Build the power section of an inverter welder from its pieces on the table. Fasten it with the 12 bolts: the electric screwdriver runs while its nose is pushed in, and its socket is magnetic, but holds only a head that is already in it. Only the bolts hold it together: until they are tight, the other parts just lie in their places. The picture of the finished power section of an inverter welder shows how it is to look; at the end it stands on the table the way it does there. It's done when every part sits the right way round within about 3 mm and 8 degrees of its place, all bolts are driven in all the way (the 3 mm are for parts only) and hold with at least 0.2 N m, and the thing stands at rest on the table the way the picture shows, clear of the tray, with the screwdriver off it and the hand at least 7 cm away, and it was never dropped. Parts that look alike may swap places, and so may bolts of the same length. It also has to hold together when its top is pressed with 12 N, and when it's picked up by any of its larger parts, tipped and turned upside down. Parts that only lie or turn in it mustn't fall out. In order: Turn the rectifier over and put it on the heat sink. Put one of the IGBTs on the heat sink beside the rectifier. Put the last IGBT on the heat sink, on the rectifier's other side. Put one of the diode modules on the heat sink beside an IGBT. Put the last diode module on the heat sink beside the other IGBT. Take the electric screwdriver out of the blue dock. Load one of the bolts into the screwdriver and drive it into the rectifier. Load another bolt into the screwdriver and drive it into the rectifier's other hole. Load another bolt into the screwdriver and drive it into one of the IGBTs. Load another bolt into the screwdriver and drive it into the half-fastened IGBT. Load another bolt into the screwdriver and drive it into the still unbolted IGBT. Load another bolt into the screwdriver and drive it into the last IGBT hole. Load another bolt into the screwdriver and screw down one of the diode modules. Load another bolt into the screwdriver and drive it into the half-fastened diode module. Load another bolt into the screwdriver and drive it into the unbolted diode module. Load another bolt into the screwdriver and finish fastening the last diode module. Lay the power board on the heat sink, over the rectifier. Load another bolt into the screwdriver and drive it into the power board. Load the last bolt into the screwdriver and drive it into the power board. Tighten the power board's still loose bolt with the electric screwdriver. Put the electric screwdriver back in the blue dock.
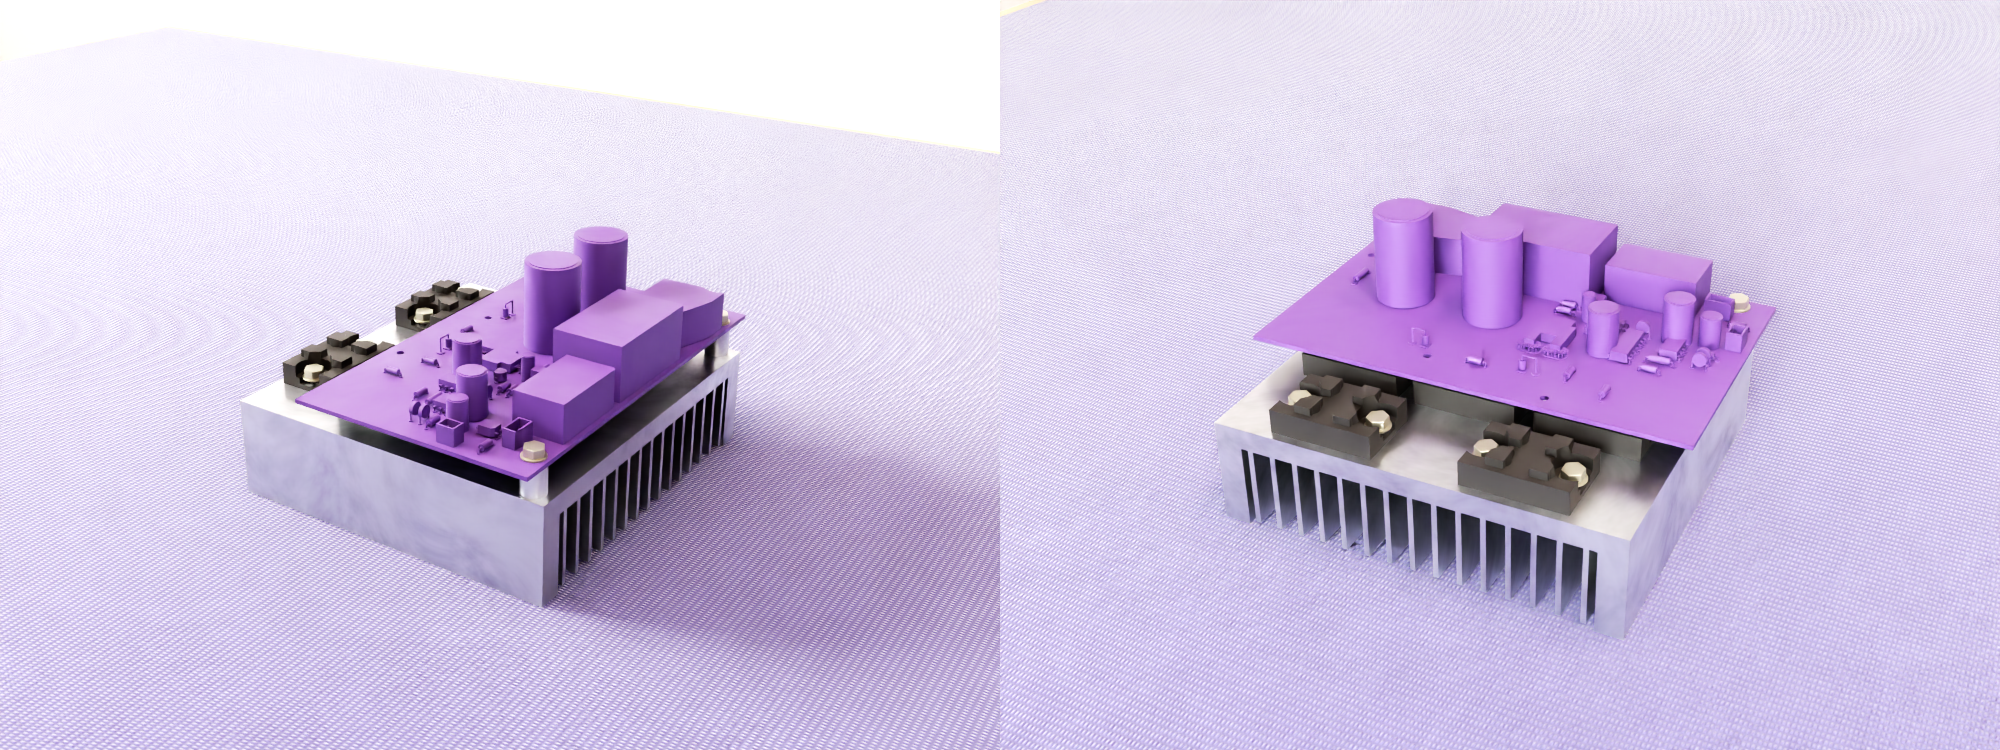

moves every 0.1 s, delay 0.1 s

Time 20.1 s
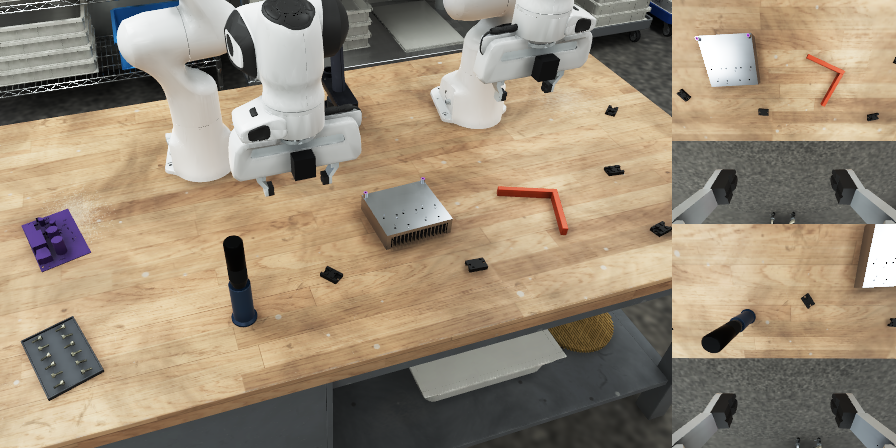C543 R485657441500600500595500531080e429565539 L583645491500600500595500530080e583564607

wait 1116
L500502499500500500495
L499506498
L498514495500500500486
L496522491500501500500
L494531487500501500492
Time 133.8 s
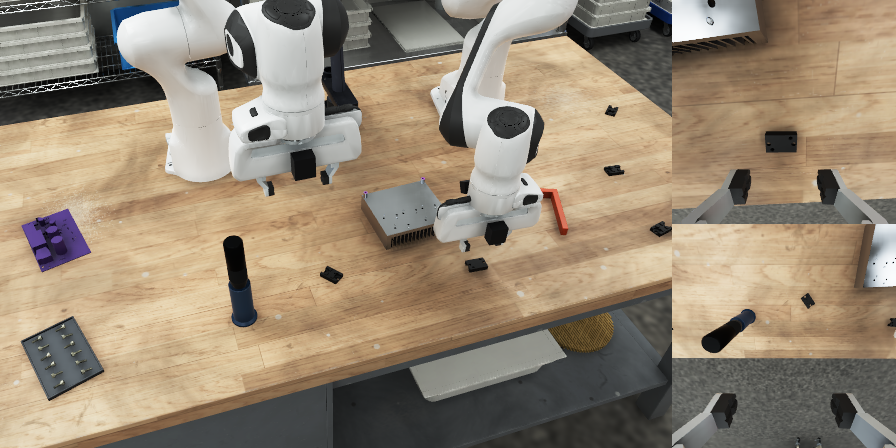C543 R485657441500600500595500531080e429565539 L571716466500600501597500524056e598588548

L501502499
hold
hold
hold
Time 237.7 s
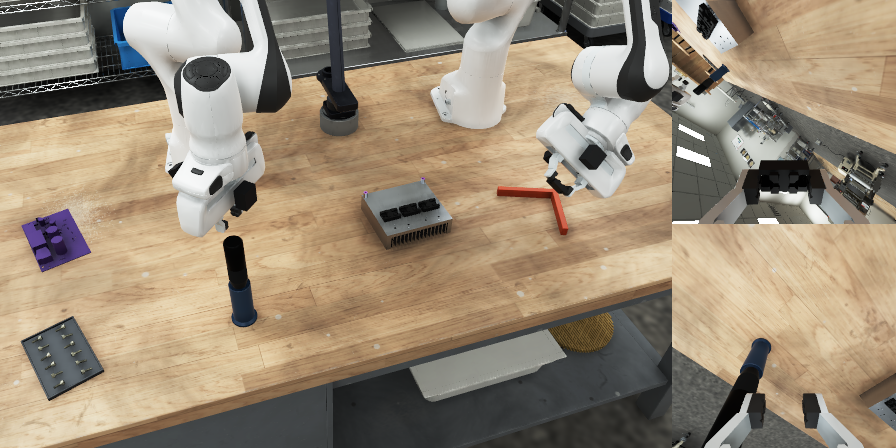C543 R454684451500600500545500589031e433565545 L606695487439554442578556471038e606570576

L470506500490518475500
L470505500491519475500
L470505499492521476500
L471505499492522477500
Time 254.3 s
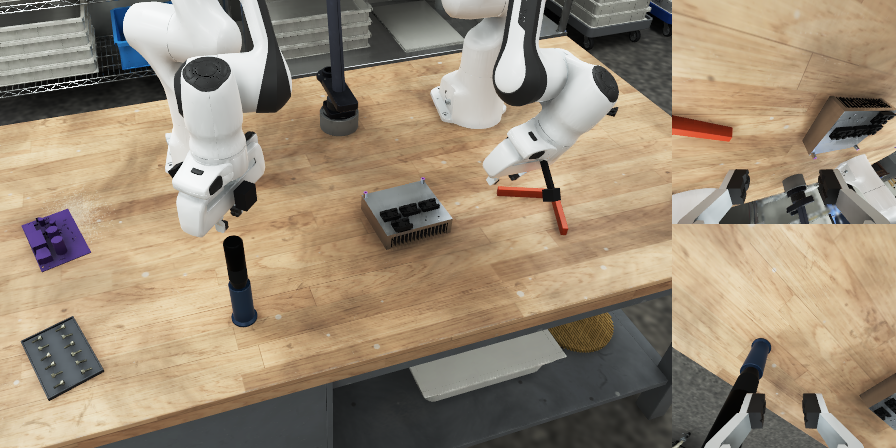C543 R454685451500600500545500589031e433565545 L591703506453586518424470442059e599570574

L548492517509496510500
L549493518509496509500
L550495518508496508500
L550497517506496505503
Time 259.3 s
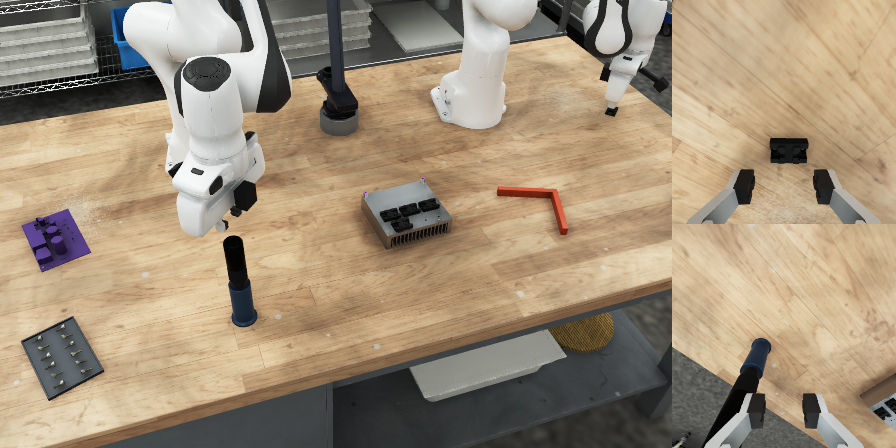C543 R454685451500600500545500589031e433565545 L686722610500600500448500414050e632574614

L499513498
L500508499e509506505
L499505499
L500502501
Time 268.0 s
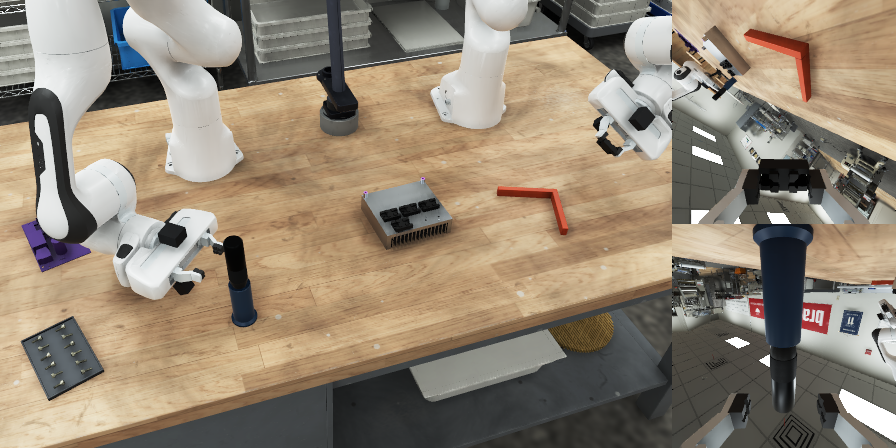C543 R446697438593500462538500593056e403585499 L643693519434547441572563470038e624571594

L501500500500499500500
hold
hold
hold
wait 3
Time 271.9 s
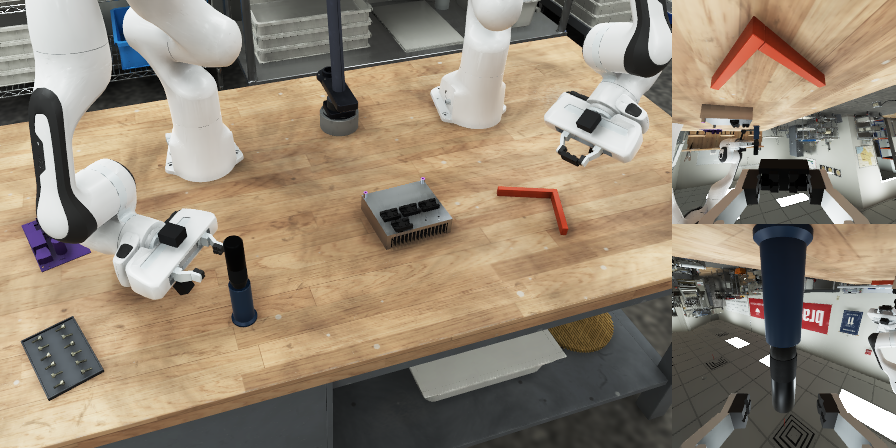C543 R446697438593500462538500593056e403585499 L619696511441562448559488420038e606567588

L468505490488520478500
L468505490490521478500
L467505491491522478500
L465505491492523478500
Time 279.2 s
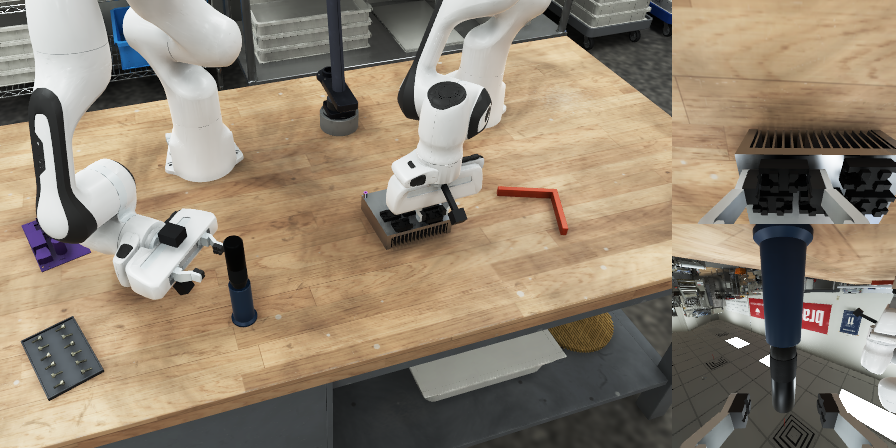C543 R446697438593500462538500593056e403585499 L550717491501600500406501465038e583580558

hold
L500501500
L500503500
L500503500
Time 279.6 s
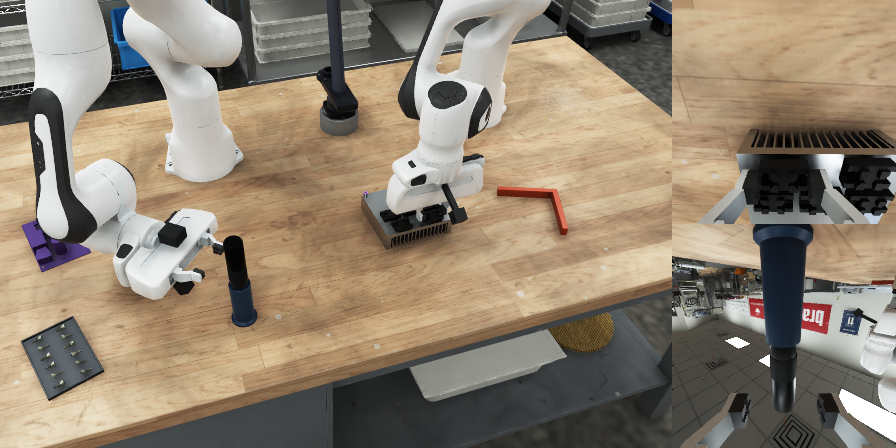C543 R446697438593500462538500593056e403585499 L550718491501600500406501465038e583580558

L500503500
hold
hold
hold
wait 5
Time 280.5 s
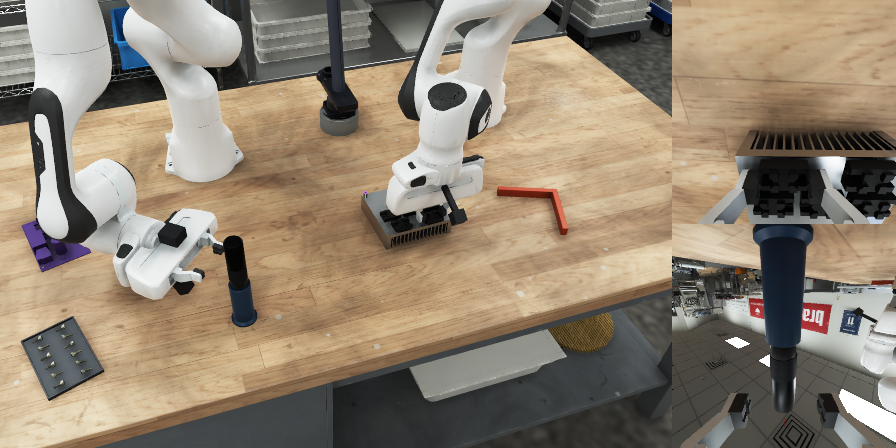C543 R446697438593500462538500593056e403585499 L550718491501600500406502465038e583580557

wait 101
R500500500500500500503
R502500499
R505500498501500500493
R510500495
R515500493501500500488
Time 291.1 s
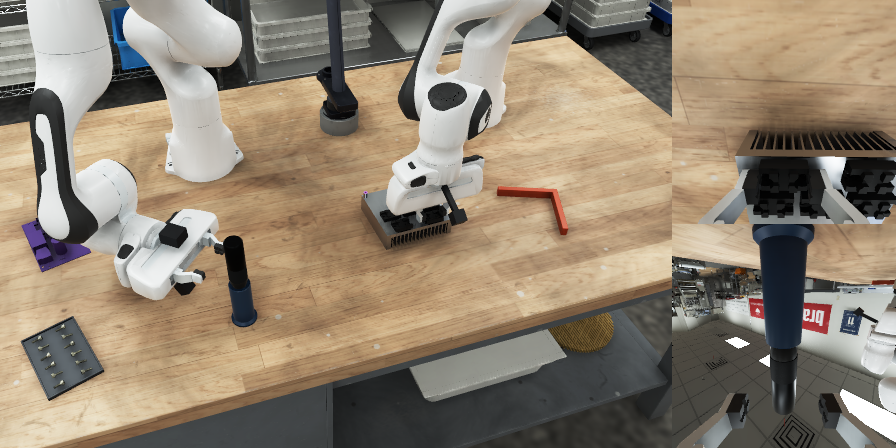C543 R447697438593500462538500593059e404585499 L550718491501600500406502465038e583580557

R519501491
R521501491
R519500492
R515499494
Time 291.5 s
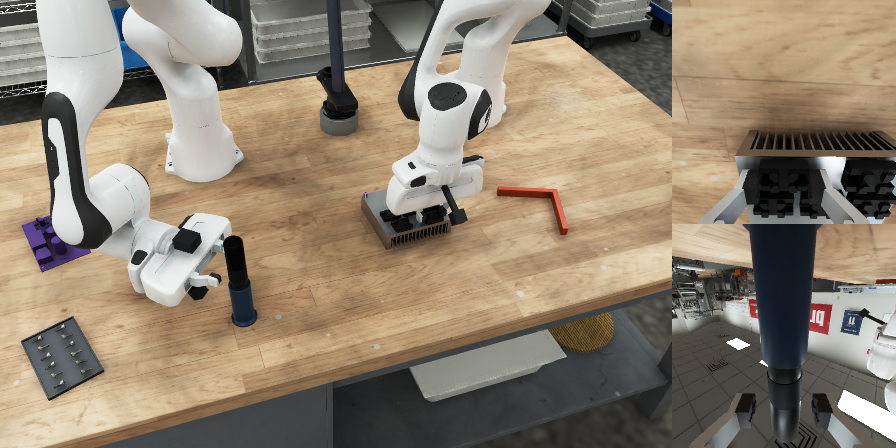C543 R456698434593500462538499593047e407586497 L550718491502600500406502465038e583580557

R509499496500500500500
R505500498500500500503
R502500499
hold
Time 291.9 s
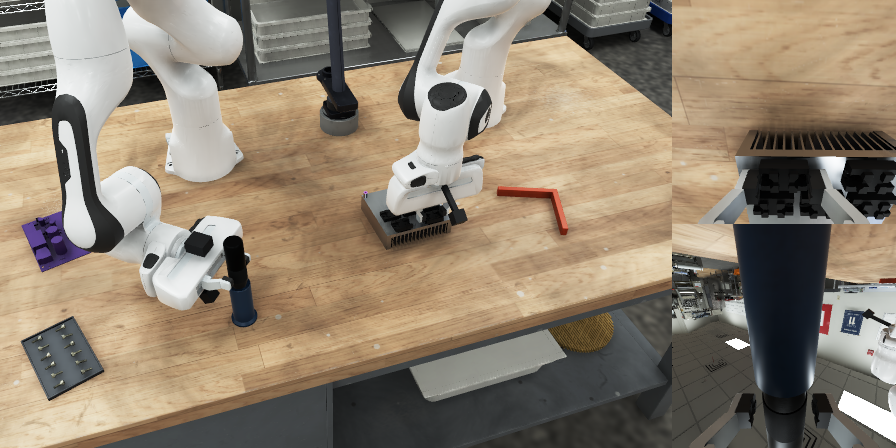C543 R459697433593500462538499593047e408586496 L550718491502600500406502465038e583580557

R500500500500500500460
R500500500500500500460
R500500500500500500460
R500500500500500500461
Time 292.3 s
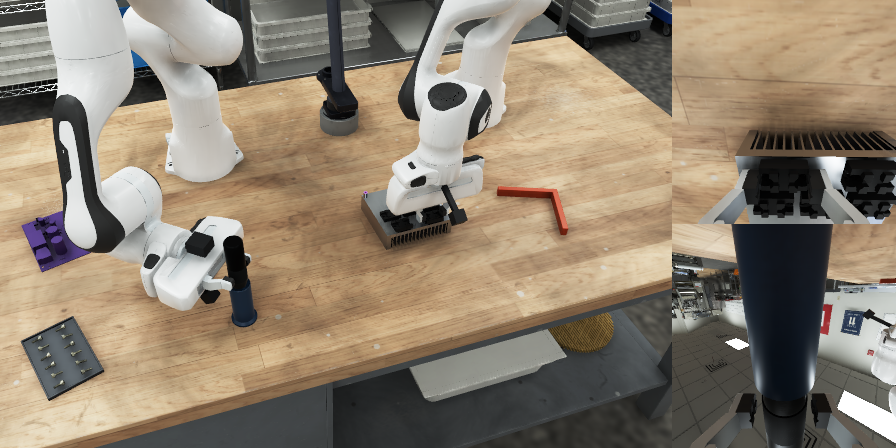C543 R459697433593500462538499593033e408586496 L550718491501600500406502465038e583580557

hold
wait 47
L500502500500500500515
L500502500500500500507
hold
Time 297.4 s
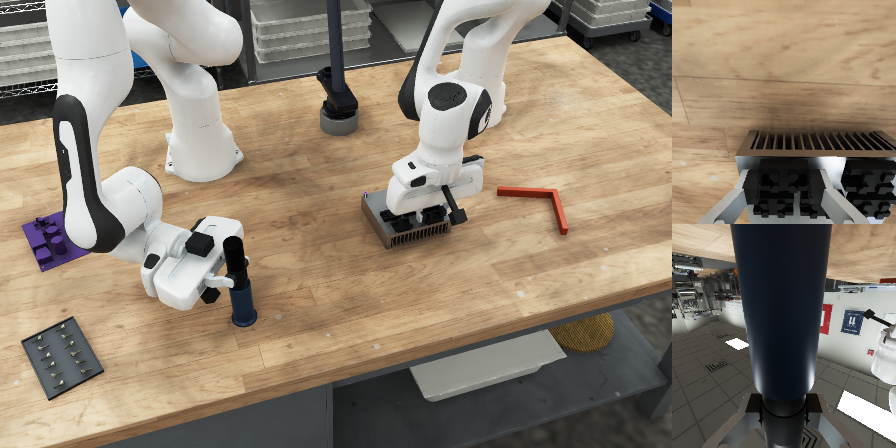C543 R459697433593500462538499593033e408586496 L550718491501600500406502465045e583580557

hold
hold
hold
R500498499 L500498500
R500495499 L500496500
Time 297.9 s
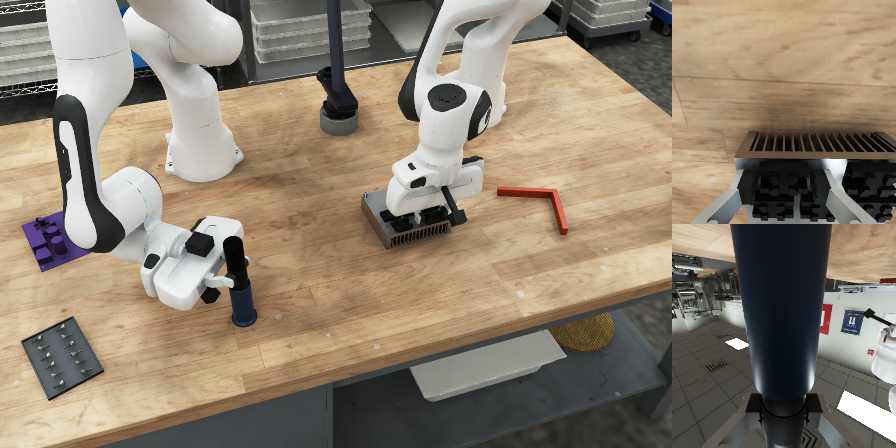C543 R459697433593500462538499593033e408586496 L550719491502600500406502465045e583580557

R500489499 L500493500
R500483500 L500489500
R500475500 L500482501500498500500
R500468499 L500475502500496500500
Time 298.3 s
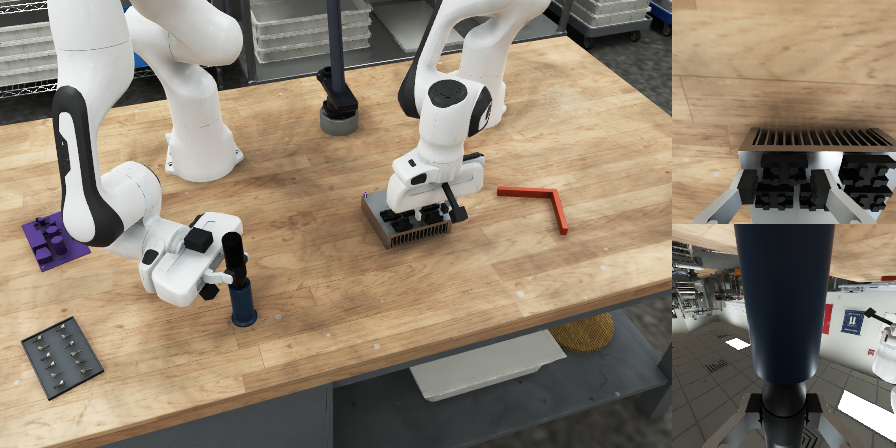C543 R459693433593500462538498593033e410581501 L550715491502600500406501465045e584578561

R501464500 L500470503500494500500
R501463501499499500500 L500466504500491500500
R503465502 L500463506500488500500
R508469504500498500500 L501462507500487500500
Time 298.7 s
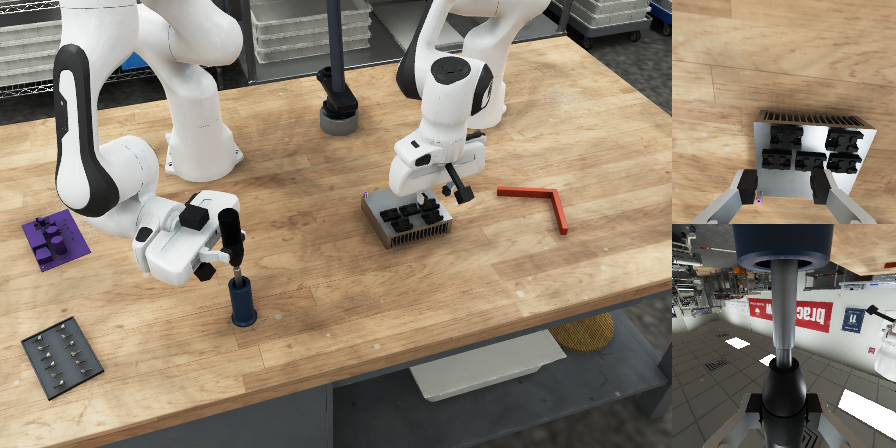C543 R459678433593500463537499593033e414573513 L550702493501600500411501455045e585571572

R515476507501497500500 L501462507501486500500
R522484509502496500500 L500461507501484500500
R529492512503494500500 L500460505500482500504
R536498516504493500500 L499459503500479500500
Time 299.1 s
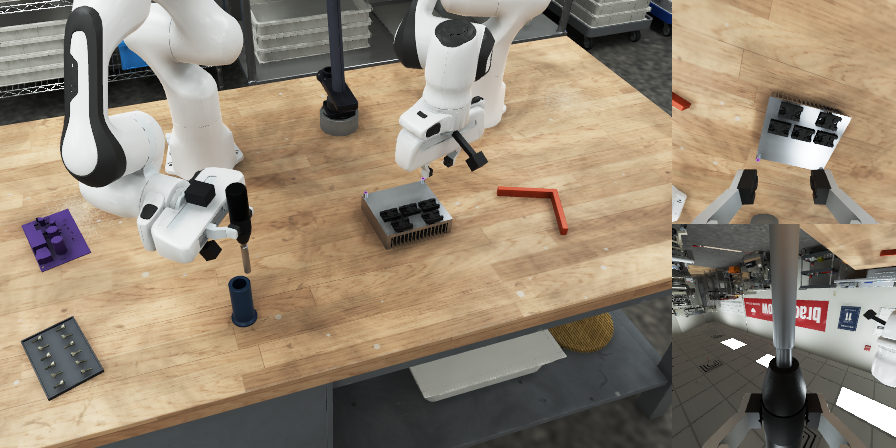C543 R465670435594501466534497594033e417570520 L551688496501600500421501439045e585567583

R540501518503492500500 L497460500500476500509
R544501519503492500500 L495461496500472500500
R545501519503492500500 L494463493500469500500
R547499520502492500500 L493464491500467500500
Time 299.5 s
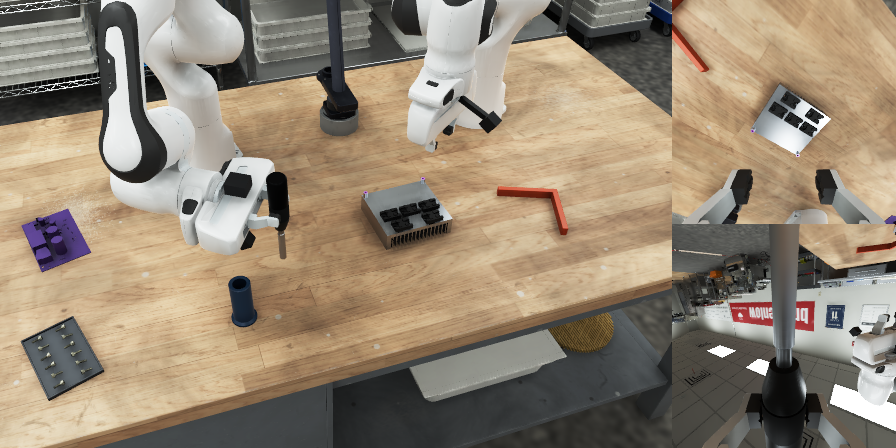C543 R483670443598502478522492597033e423569521 L549670495501600499452500412054e585564596

R547499520500492500500 L492467490500467500500
R547499520499493500500 L492470489500467500500
R546500520499494500500 L492472489500467500505
R546500520498494499500 L491472488500468500500
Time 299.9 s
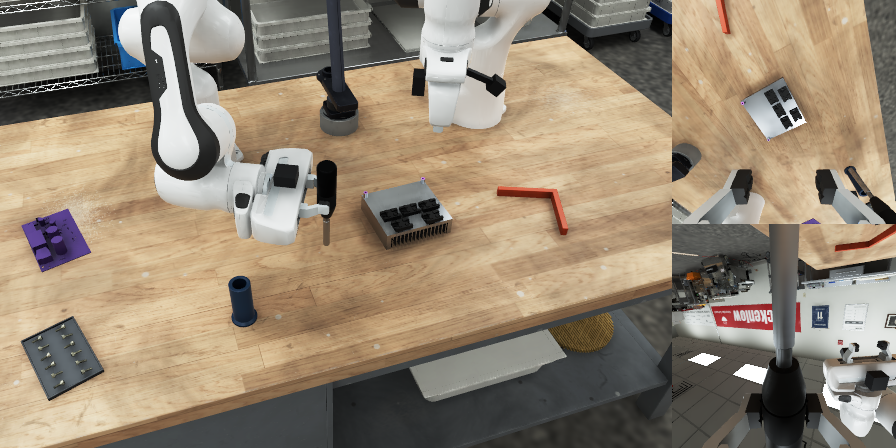C543 R503669452599502489511492599033e428570521 L546656491501600500499500400054e585564597

R545501518497495499500 L491472487500468500500
R544501518497495499500 L491473487500467500500
R541501518497496500500 L491474487500467500497
R534500515496497500500 L490475486500467500500
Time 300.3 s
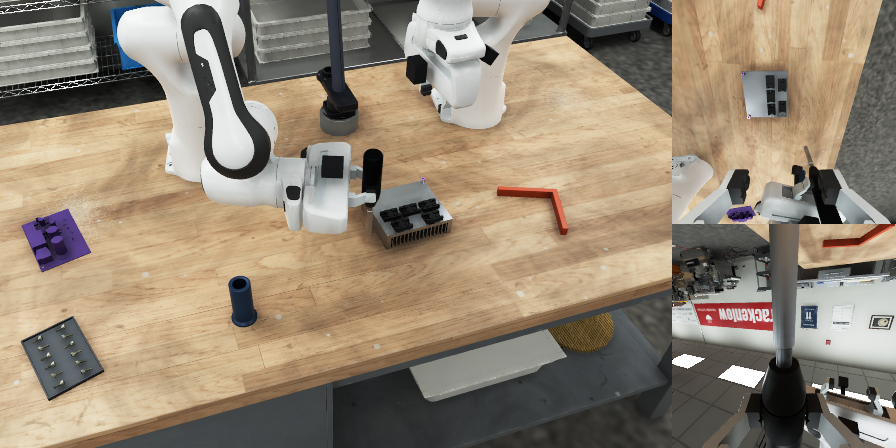C543 R520670459600501496504495600033e432571518 L543646487501600500541500409059e585565595

R526500512497498500500 L491478485500467500500
R517499507498498499500 L490482483500468500500
R509499504 L489490480500468500500
R503500501 L486500477500468500500
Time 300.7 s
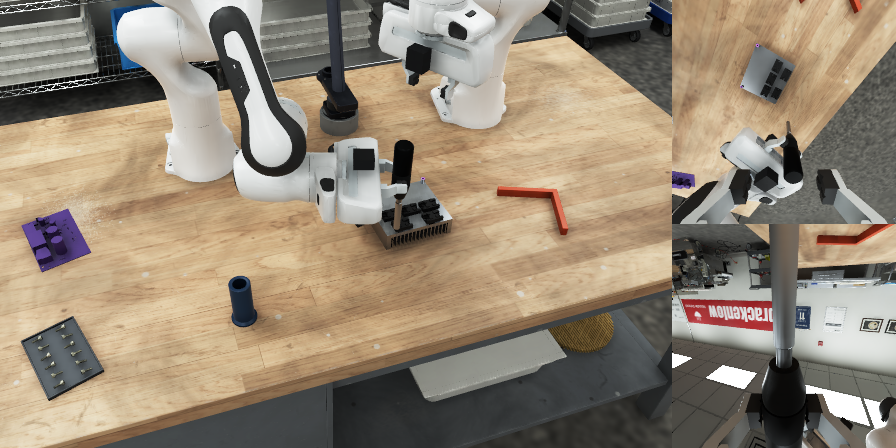C543 R532670464600500500500500600033e435573516 L538636479501600500582499443056e584566588

L485510475500469501500
L485519474499472500500
R500499500 L487522476499476500500
L489522480499482500500
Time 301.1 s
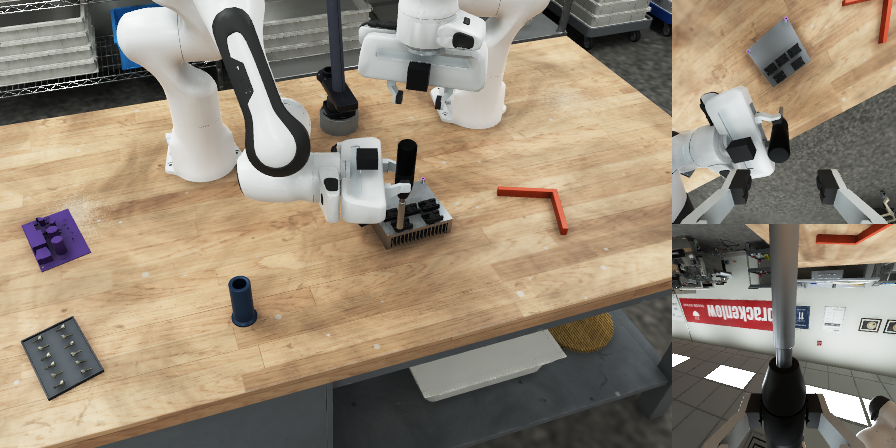C543 R532670464600500500500500600033e435573516 L534639470500600500598500480056e584569578

L493518485499488501500
L495513493500495501500
L498507497500498500500
hold
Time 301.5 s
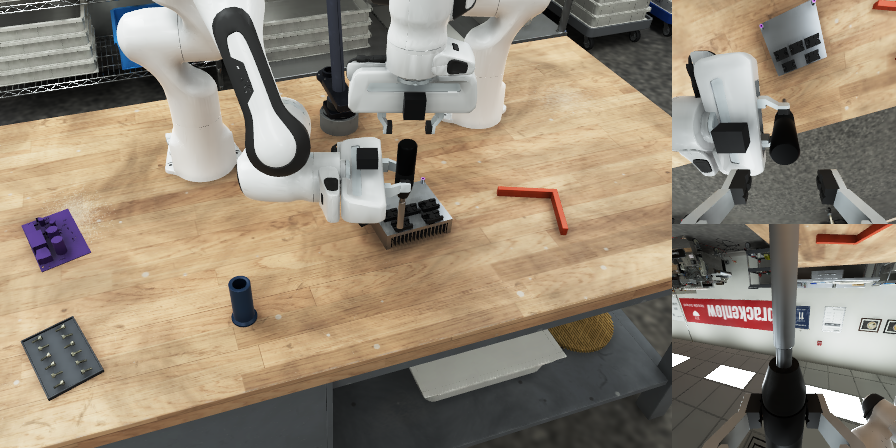C543 R532670464600500500500500600033e435573516 L530647464500600500600500499056e583573569

hold
hold
hold
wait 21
L501502500
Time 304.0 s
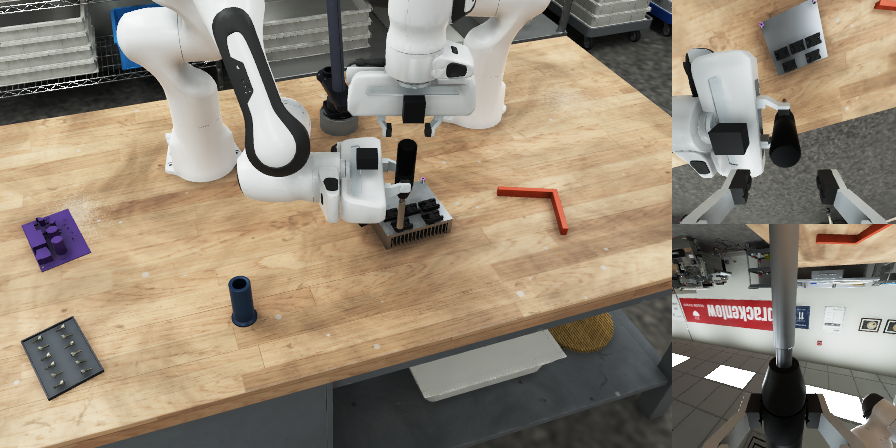C543 R532670464600500500500500600033e435573516 L530647464500600500600500500056e583573569

L501506501500500501497
L501513502500500501507
L501518502500500500496
L501521502
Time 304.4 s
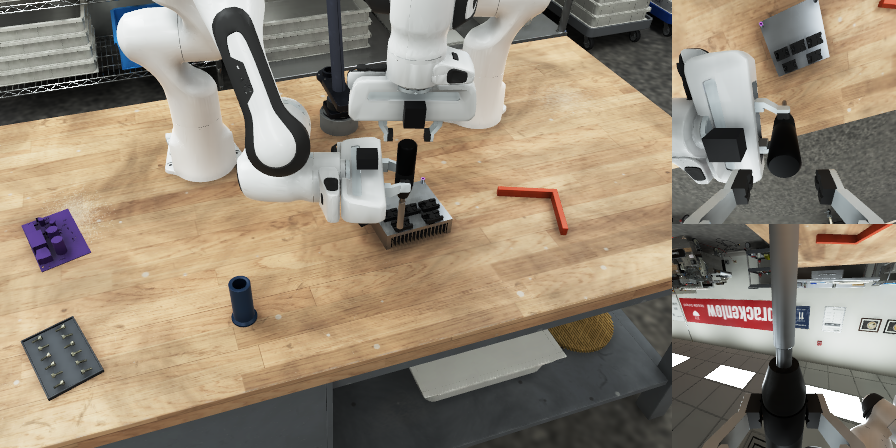C543 R532670464600500500500500600033e435573516 L530652464500600500600500500053e583573569

L500521501500500500494
L499519500
L499517500
L500512500
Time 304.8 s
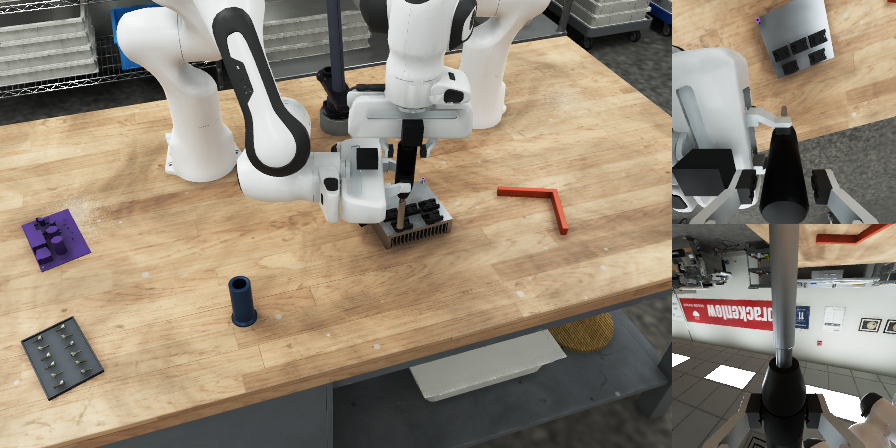C543 R532670464600500500500500600033e435573516 L530660465500600500600500500047e583574567

L500508499
L500505499
L500503500
L500501500
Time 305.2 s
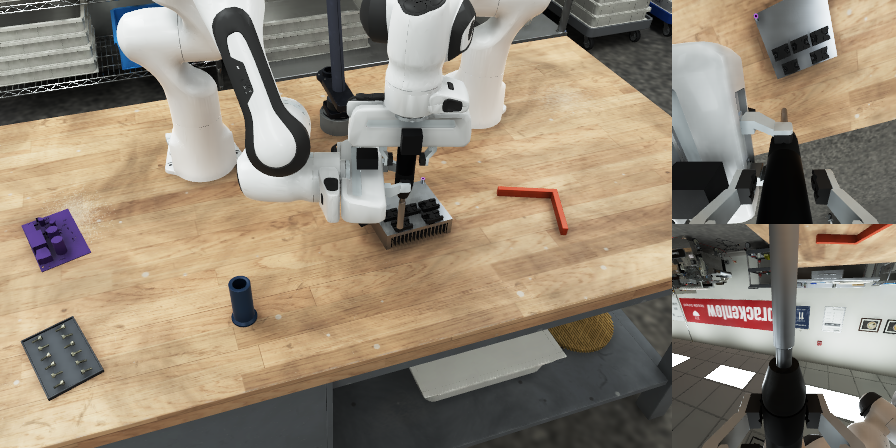C543 R532670464600500500500500600033e435573516 L530663464500600500600500500047e583575566

L500501500
hold
L500500500500500500460
L500499499500500500460
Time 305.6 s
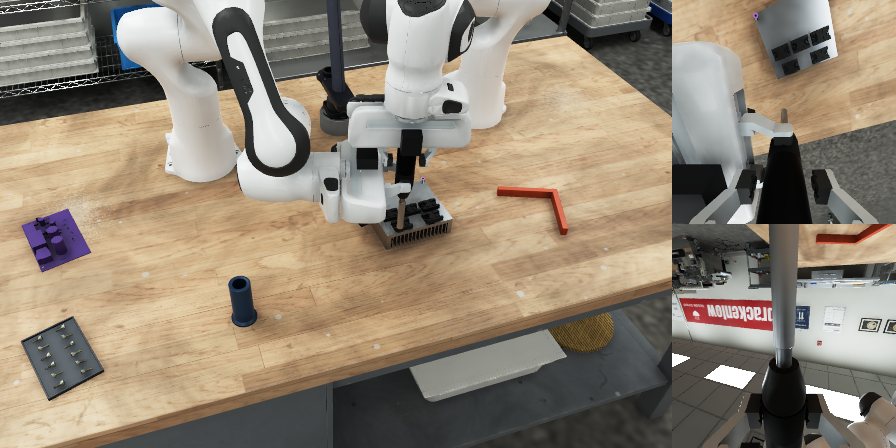C543 R532670464600500500500500600033e435573516 L530663464500600500600500500047e583575566

L500500500500500500460
L500500500500500500466
hold
hold
hold
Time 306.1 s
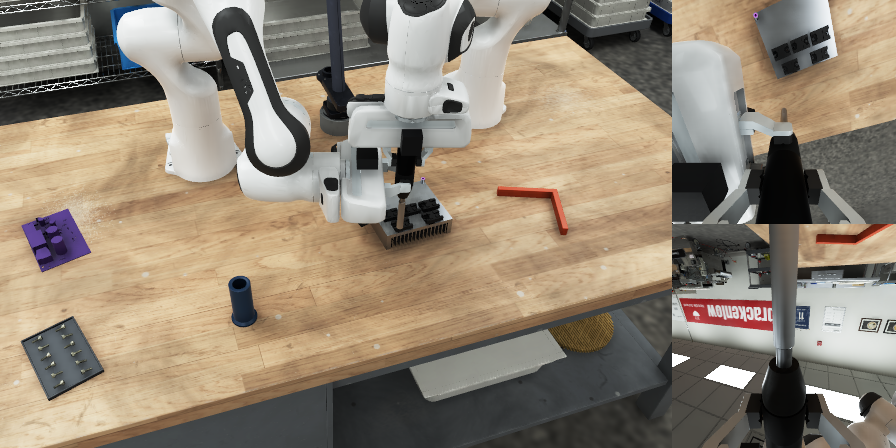C543 R532670464600500500500500600033e435573516 L530663464500600500600500500033e583575566

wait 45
R500500500500500500523
hold
hold
hold
hold
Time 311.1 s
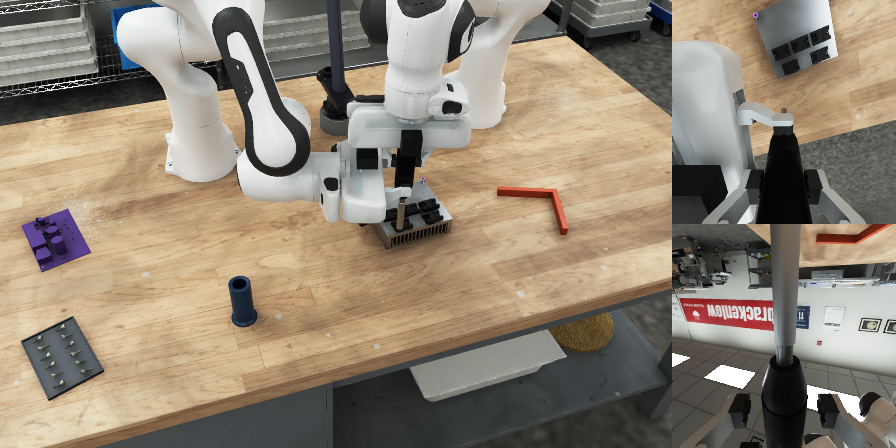C543 R532670464600500500500500600056e435573516 L530663464500600500600500500033e583575565

R497500500
R493500499 L500499500
R485500499
R479501500
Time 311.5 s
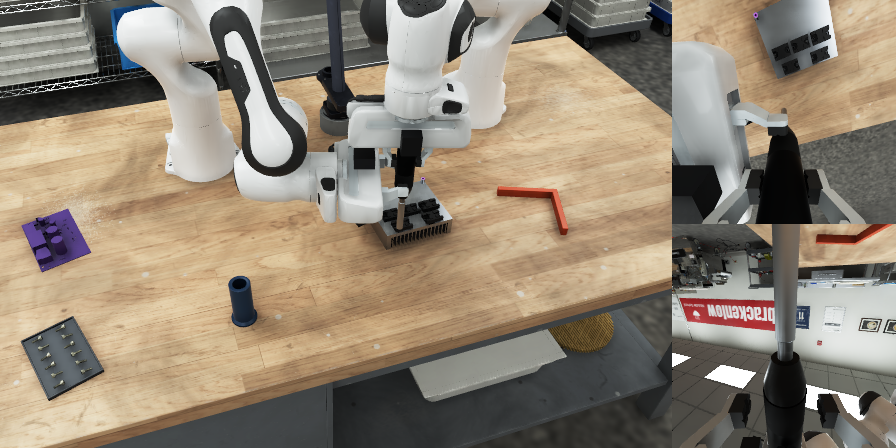C543 R530670464600500500500500600056e435572517 L530663464500600500600500500033e583575565

R471500501500500501500
R465500500500500502500
R462502496500500505500
R463506493500500509495
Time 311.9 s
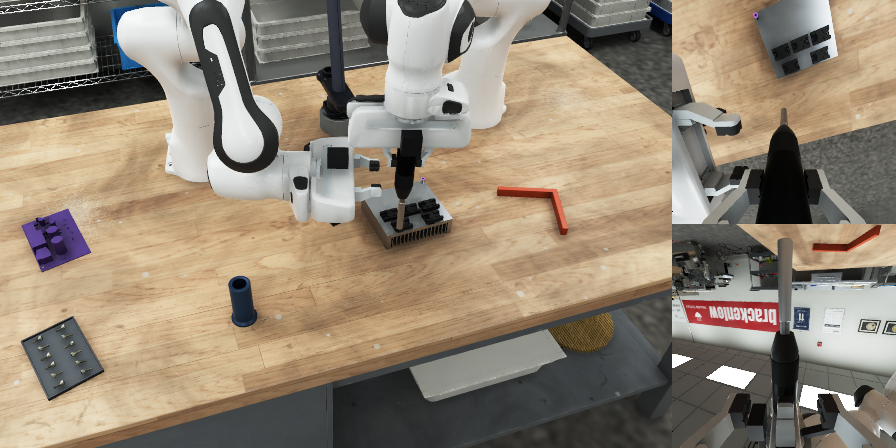C543 R516670464600504499501500600056e431569522 L530663464500600500600500500033e583575566

R464509490499499514500
R464512487499499519479
R462514484499499524500
R461516482499500526479
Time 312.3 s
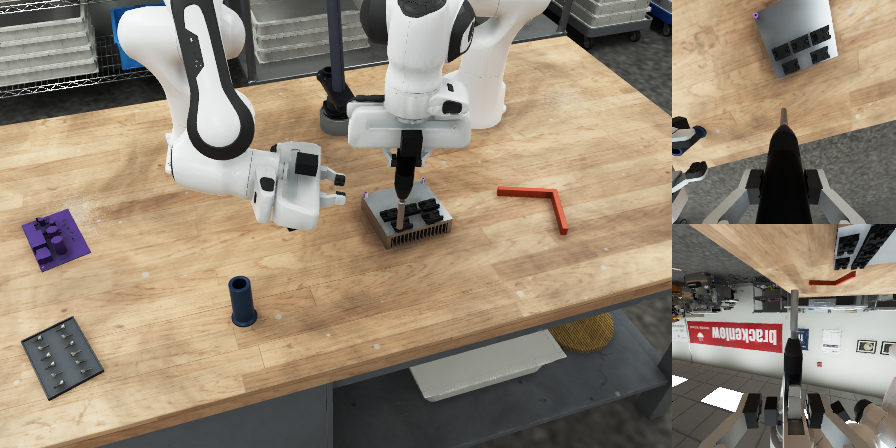C543 R502674460597524500500500600035e429568527 L530663464500600500600500500033e583575565

R457517480498500527500
R455517479498499528488
R454517478498498527500
R454517478498498526500
